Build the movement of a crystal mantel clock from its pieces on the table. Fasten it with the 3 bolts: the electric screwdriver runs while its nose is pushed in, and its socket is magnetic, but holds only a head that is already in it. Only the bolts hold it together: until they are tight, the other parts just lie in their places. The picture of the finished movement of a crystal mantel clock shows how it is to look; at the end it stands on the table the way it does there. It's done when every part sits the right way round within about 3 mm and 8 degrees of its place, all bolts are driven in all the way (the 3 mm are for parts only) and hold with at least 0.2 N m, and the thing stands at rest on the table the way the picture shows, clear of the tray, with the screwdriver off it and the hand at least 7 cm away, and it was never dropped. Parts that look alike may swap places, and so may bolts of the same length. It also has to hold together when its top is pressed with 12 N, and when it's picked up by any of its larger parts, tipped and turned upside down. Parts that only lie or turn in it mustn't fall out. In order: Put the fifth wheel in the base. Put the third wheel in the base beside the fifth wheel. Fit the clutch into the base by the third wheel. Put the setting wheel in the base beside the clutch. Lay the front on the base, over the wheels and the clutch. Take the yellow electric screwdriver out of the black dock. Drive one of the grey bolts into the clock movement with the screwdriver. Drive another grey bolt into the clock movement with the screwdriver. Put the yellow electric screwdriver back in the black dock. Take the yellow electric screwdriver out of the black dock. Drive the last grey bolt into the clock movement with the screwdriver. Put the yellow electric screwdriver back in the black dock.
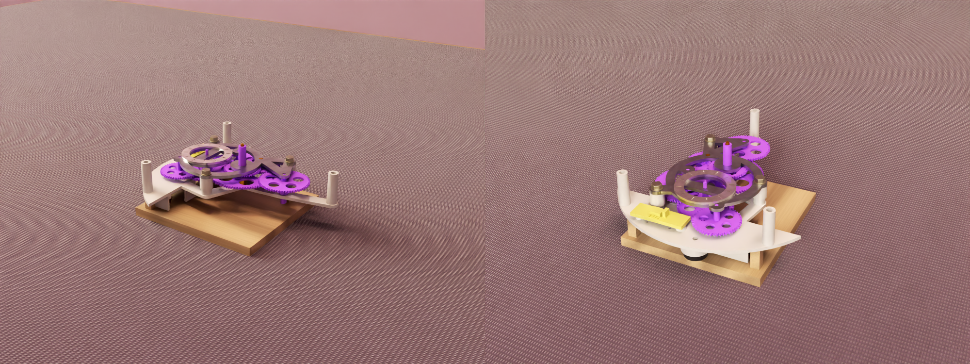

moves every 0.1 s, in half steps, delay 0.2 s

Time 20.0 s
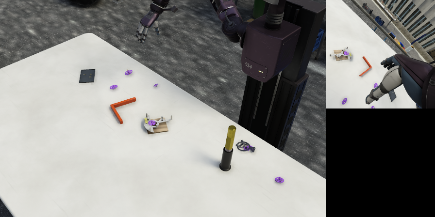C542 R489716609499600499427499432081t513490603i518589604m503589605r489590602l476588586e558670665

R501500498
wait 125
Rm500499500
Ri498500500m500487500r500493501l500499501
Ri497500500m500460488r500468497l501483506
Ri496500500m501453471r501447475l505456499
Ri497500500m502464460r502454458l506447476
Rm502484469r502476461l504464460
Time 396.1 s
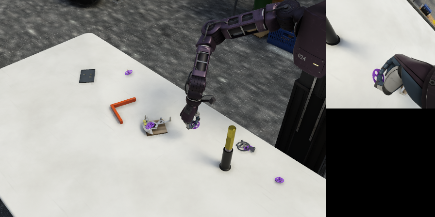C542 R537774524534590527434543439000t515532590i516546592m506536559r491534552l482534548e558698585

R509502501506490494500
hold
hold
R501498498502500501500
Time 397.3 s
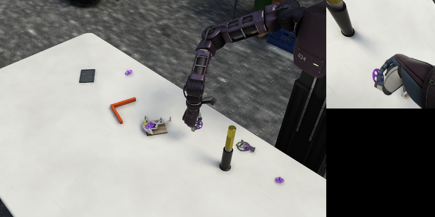C542 R540774524536584540448554434000t515532590i516546592m506536559r491534552l482534548e557700581

R518502504476456516500e523512550
R518500504468448518500e530514558
R511498505464446516500e532512558
R504494505464450513500e530508550
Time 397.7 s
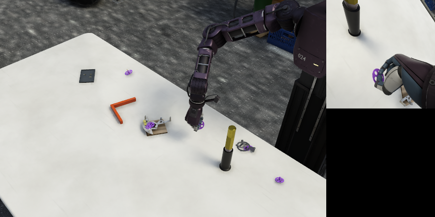C542 R542775525524590537457544421000t515532590i516546592m506536559r491534552l482534548e560702586

R497494505466456509500e525506539
R491494506468462506500e520506532
R486494508469466504500i500498499e518508523
R483492508473470502500
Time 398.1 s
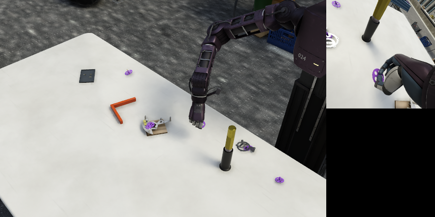C542 R542775525505598518485519403000t515532590i516546592m506536559r491534552l482534548e566704596

R481490507474474500500e514512508
R479490508474480500500
R478490510477482500500
R478488510479486499500
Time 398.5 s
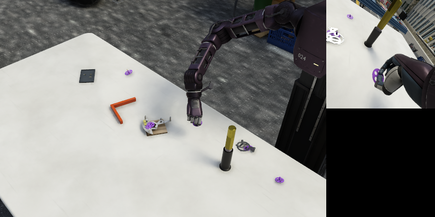C542 R538773526501600500505499400000t515532590i516546592m506536559r491534552l482534548e569705600

R479490508482490498500
R484492507487494499500
R492496505493496500500
hold
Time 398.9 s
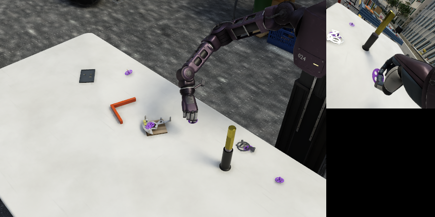C542 R533771528503599485515484402000t515532590i516546592m506536559r491534552l482534548e570707599

hold
R501498498
hold
hold
hold
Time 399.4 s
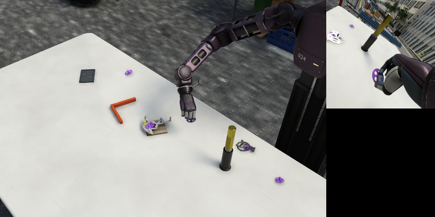C542 R532771528503598481517481403000t515532590i516546592m506536559r491534552l482534548e570708599

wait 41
B500497502
B500490505
B500481509
B501471514
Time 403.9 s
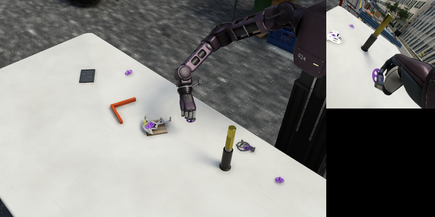C542 R532770528503598482517481403000t515532590i516546592m506536559r491534552l482534548e570708599

B501463518
B501457522
B502451525
B502446527
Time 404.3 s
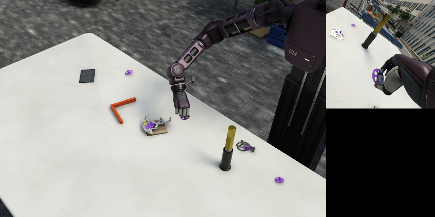C542 R524771534504598482521481404000t515532590i516546592m506536559r491534552l482534548e561708605

B502444528
B502443529
B502444528
B502446527
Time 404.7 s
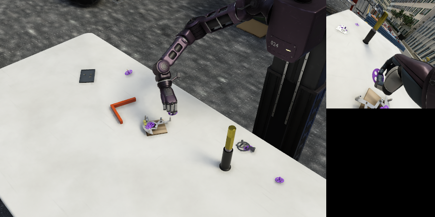C542 R511771541506598482529481406000t515532590i516546592m506536559r491534552l482534548e542708614

B502449526
B502454524
B501460520
B501468516
